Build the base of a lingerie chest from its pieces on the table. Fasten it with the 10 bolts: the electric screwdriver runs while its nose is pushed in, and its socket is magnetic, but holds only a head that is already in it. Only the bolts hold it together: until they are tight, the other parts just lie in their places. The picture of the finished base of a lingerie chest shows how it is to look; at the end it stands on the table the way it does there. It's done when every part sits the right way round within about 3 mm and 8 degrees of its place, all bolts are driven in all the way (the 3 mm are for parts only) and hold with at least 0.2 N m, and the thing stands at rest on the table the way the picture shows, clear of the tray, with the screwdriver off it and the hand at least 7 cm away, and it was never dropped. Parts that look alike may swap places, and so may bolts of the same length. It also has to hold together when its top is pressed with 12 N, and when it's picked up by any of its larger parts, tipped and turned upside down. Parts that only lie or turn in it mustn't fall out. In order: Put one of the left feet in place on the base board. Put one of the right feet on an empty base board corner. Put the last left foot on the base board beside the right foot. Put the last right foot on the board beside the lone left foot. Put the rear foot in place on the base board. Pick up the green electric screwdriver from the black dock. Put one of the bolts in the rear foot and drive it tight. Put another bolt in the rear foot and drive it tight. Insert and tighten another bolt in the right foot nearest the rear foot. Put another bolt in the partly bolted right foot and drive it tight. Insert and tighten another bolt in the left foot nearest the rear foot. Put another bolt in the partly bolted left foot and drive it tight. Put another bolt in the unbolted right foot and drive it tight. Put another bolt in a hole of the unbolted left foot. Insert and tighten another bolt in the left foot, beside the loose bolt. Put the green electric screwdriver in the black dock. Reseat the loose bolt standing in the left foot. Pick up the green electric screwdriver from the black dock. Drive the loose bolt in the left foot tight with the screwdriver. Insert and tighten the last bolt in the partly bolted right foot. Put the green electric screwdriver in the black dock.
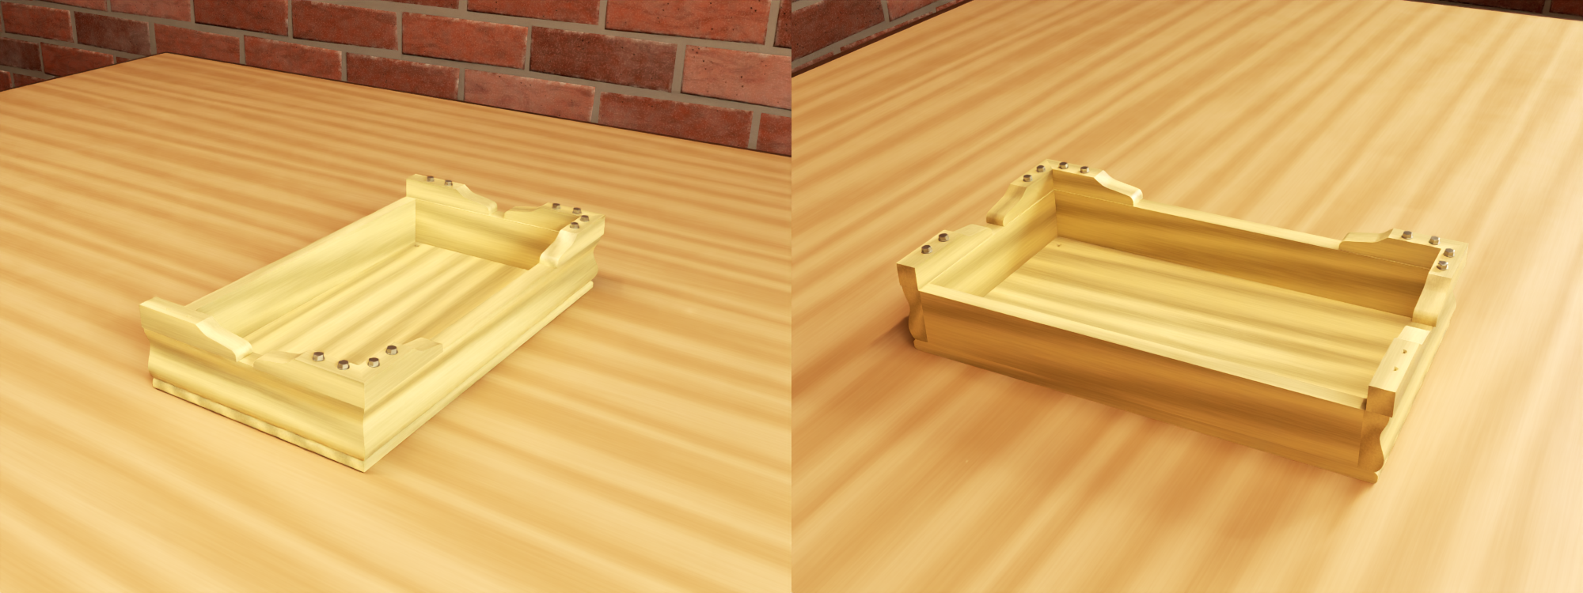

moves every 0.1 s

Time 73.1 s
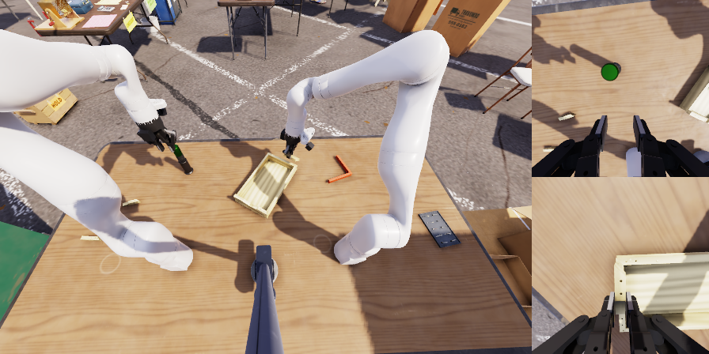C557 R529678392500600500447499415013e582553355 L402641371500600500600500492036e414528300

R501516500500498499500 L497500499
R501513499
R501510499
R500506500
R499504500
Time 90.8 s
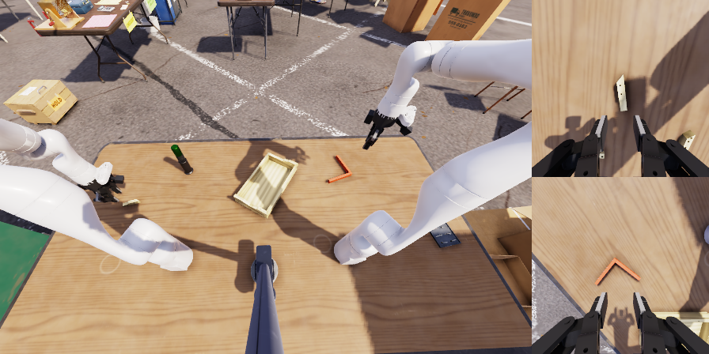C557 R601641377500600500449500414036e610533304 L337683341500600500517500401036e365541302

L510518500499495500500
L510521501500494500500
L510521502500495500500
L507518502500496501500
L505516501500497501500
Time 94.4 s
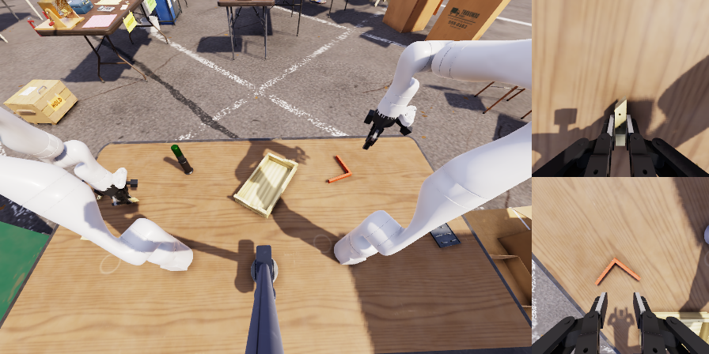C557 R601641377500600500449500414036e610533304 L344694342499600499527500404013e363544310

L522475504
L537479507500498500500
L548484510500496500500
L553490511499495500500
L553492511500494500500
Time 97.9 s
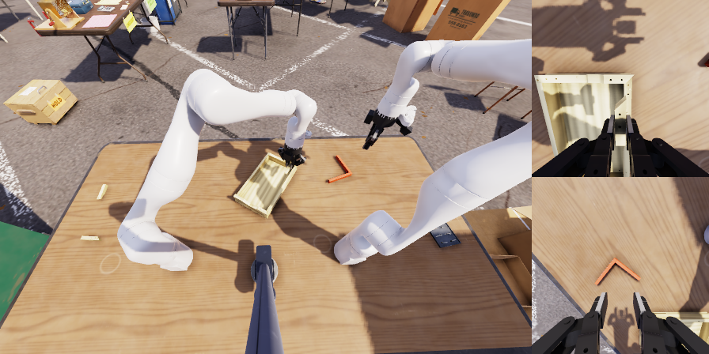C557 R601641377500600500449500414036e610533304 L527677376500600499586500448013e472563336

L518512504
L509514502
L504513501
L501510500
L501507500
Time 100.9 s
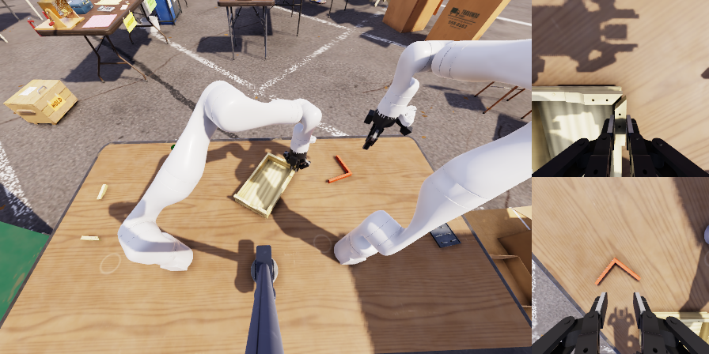C557 R601641377500600500449500414036e610533304 L534687378500600500586500449013e477569339

L499502503
L500501502
L500501501
L500500501
L500500501
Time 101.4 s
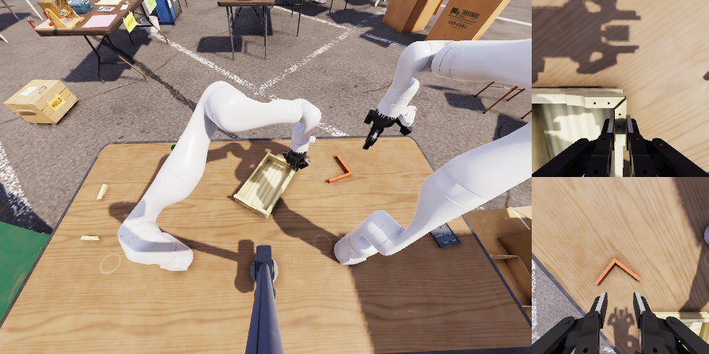C557 R601641377500600500449500414036e610533304 L534687379500600500586500449013e477570340

L500501501
L500502500
L500502500
L500502500
L499502500
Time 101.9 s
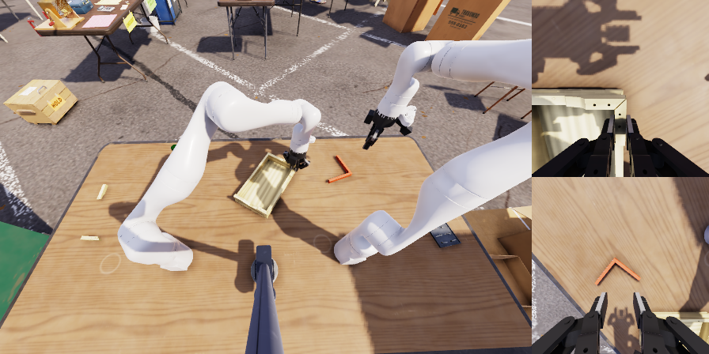C557 R601641377500600500449500414036e610533304 L534688380500600500586500449013e477571340

L499503500
hold
L500502499500500501500
hold
hold
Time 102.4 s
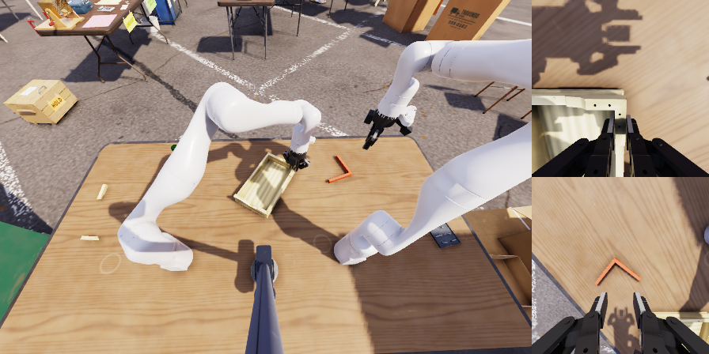C557 R601641377500600500449500414036e610533304 L534688380500600500586500449013e477571340

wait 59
L500502500500500500514
L500502500500500500511
hold
hold
L500499500
L500495500
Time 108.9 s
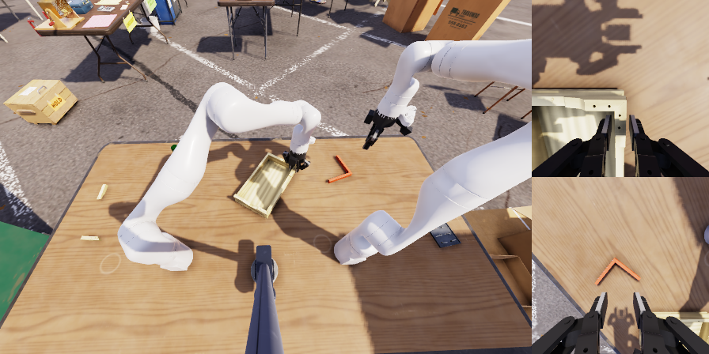C557 R601641377500600500449500414036e610533304 L534689380500600500586500449024e477571340

L500492500
L500486500
L497480499500500500512
L489475496500499500500
L478474492500498500500
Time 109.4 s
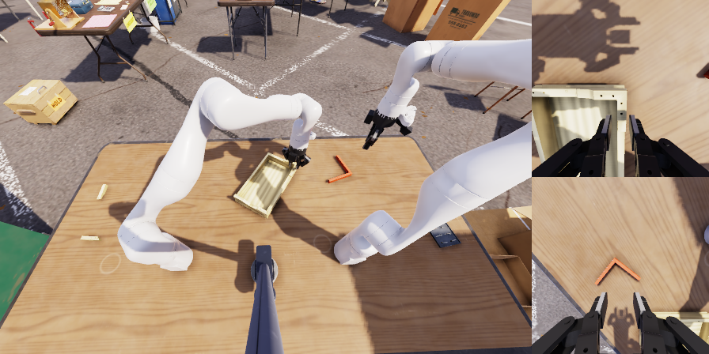C557 R601641377500600500449500414036e610533304 L532680379500600500586500449024e474566338

L465477487499495500500
L457480484500492500500
L452486482500489500500
L452489481500487500500
L450491483499485501500
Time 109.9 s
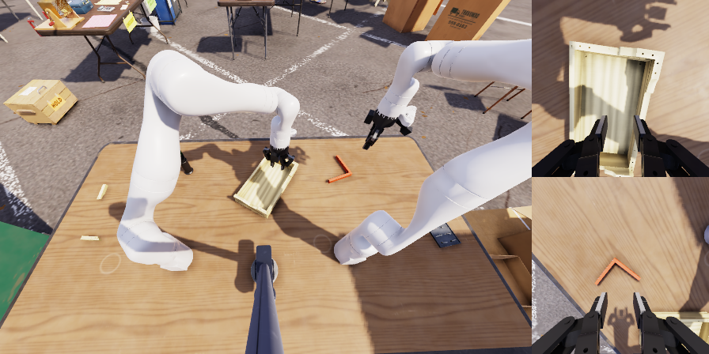C557 R601641377500600500449500414036e610533304 L510671371500600501593500464036e459549328

L451492482499485500500
L451493483500484500500
L452493482500484501500
L452493481499485501500
L452492482500485500500
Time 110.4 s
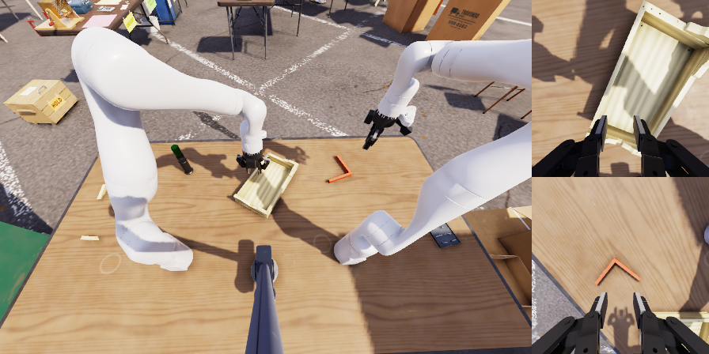C557 R601641377500600500449500414036e610533304 L487668362500600500599500489036e443537317

L451492482500484500500
L452492481500484500500
L452493482499485501500
L453493483499485501500
L452493483500485501500
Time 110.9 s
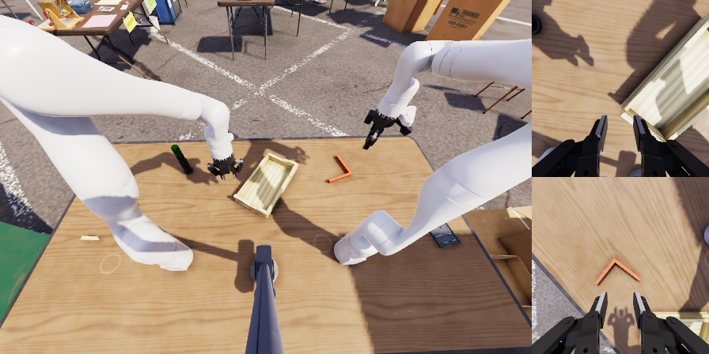C557 R601641377500600500449500414036e610533304 L459663352500600500598500520036e429530303

L452493482500485500500
L452494482500484500500
L452495482500484501500
L452497481499485501500
L451499481499485500500
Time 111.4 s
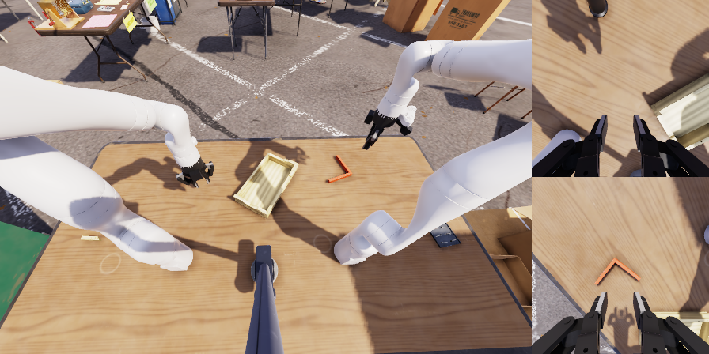C557 R601641377500600500449500414036e610533304 L436661343500600500590500544036e416527287

L451501481500484500500
L452502481500484501500
L453504482500485501500
L452505482500485501500
L451507482499485501500
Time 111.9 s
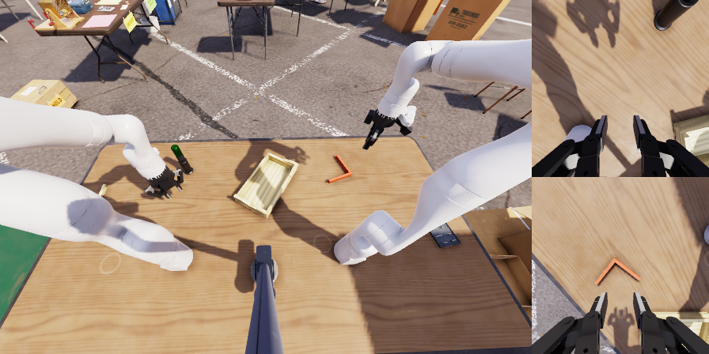C557 R601641377500600500449500414036e610533304 L411662333501600500574499568036e412527277

L452508482499484501500
L452509483500484501500
L452509483500484501500
L452509482499485501500
L451509483499485502500
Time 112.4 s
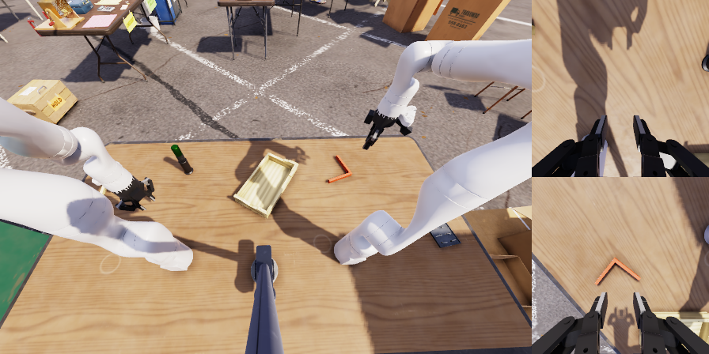C557 R601641377500600500449500414036e610533304 L383667323501600500549499587036e413527283

L451509482500484502500
L450509482500484501500
L451508483500485501500
L451508483500485501500
L452508482500484501500
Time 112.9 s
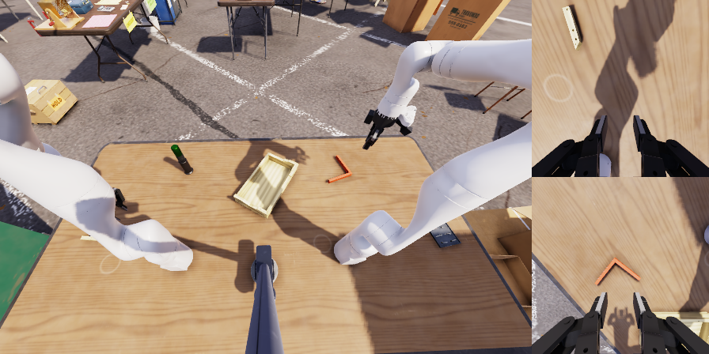C557 R601641377500600500449500414036e610533304 L358671314501600500523500597036e405529302

L452509481500485501500
L452509481500486500500
L452510481500488500500e457518524
L455510483500492501500
L461510486500495501500
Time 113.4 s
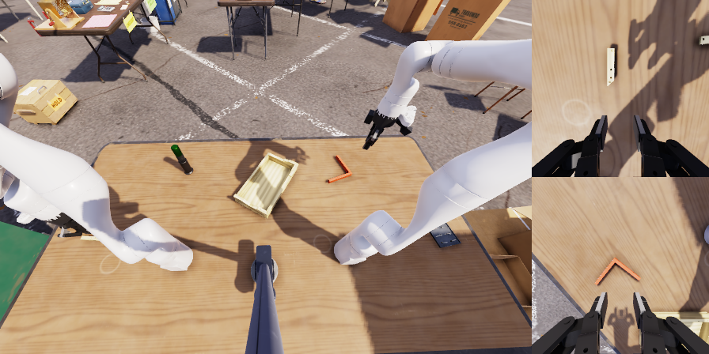C557 R601641377500600500449500414036e610533304 L333676304500600500500500600036e384537316

L469510490
L478511492500499500500
L487510495
L495508498
L499506500
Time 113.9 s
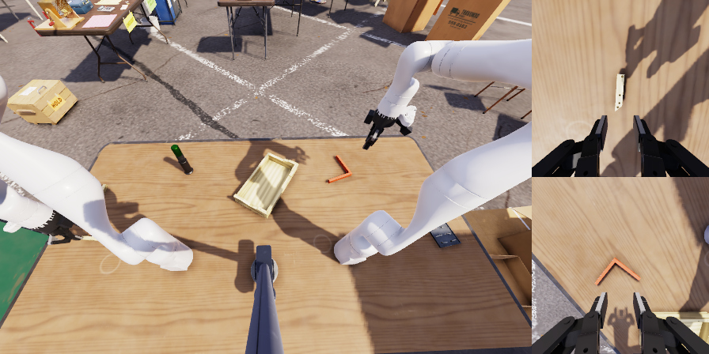C557 R601641377500600500449500414036e610533304 L322681301500600500497500600036e372543318

hold
L500501500
L500500500
hold
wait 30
L500503500500500501500
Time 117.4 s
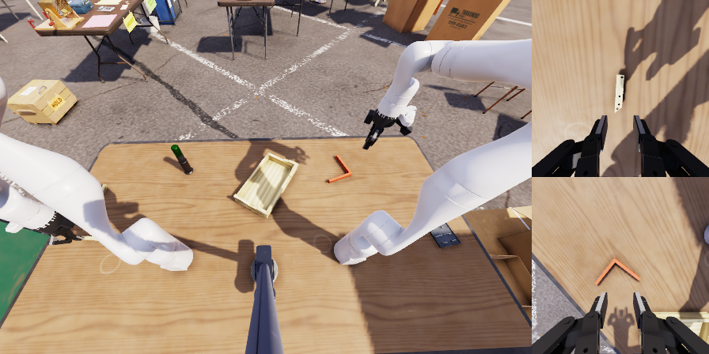C557 R601641377500600500449500414036e610533304 L322682301500600500497500600036e372543318

L500507499
L501512499500501504500
L500515499501503507500
L501518499501504508500
L500519498500504509500
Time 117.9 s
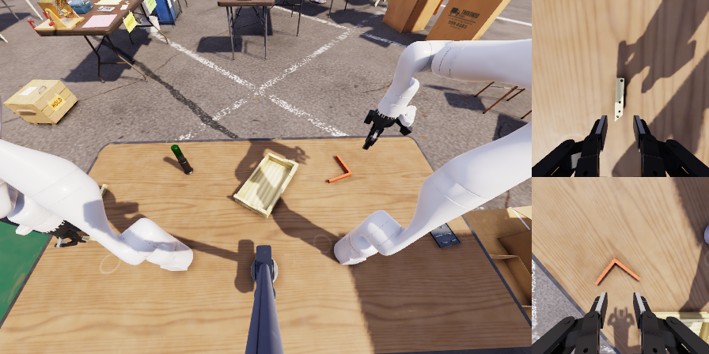C557 R601641377500600500449500414036e610533304 L322688301493600501500499600036e369543316

L501518499500503508500
L501515498500502507500
L501511498500502504500
L501509499
L500507500
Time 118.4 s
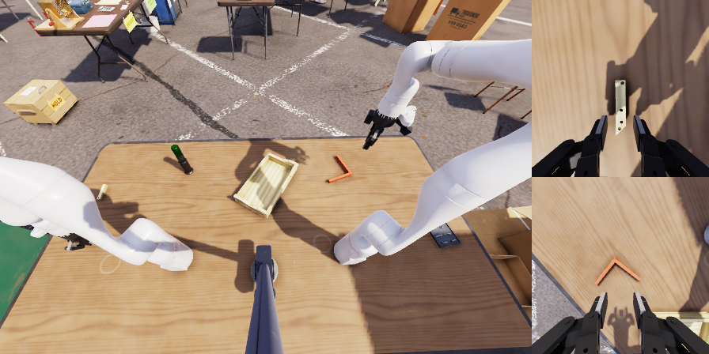C557 R601641377500600500449500414036e610533304 L322697300483599501505500600036e363544308

L501506500
L501504501
L500502500
L500501500
hold
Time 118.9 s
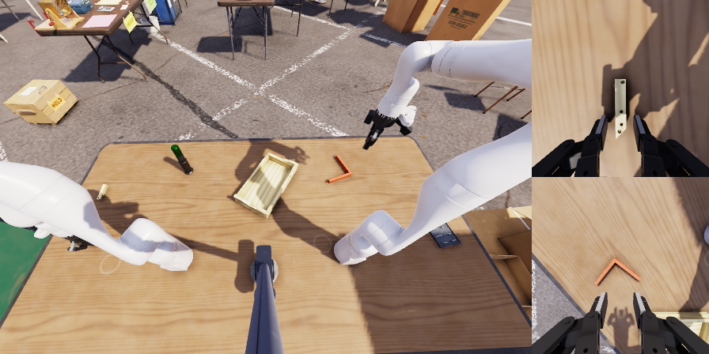C557 R601641377500600500449500414036e610533304 L323699300483599501505500600036e361545306

hold
L500500500500500500464
hold
hold
hold
hold
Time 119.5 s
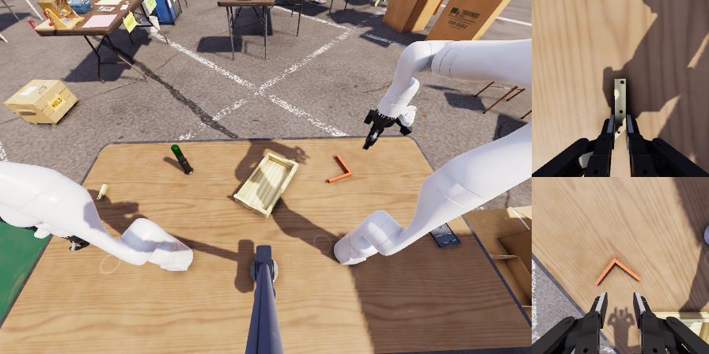C557 R601641377500600500449500414036e610533304 L323699300483599501505500600013e361545307

hold
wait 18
L500499500
L500496500
L500490500
L500484500
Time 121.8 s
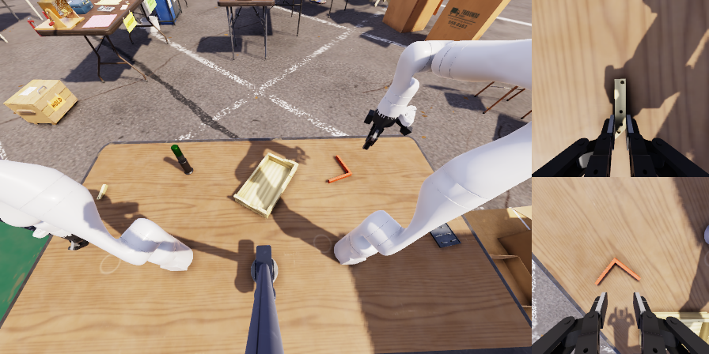C557 R601641377500600500449500414036e610533304 L323697300483598501505500600013e363544307

L504479502
L511474507500500498500
L522472513499500496500
L532472518499501493500
L539476521499501490500
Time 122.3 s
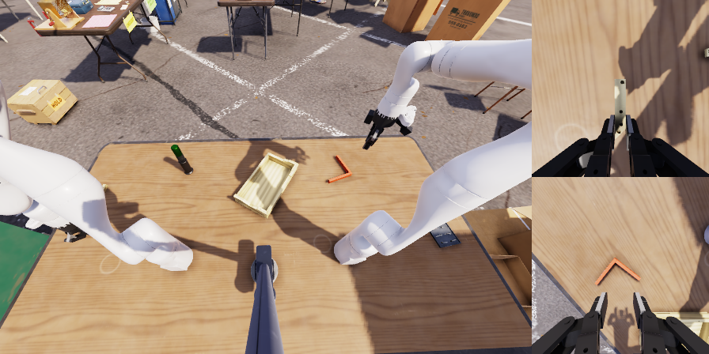C557 R601641377500600500449500414036e610533304 L331683305488599502506499600013e382537314

L542480522500502487500
L543484523500502485500
L543486523500502485500
R498500500 L543487524500503485500
R495500501 L544487524501503484500e509500504
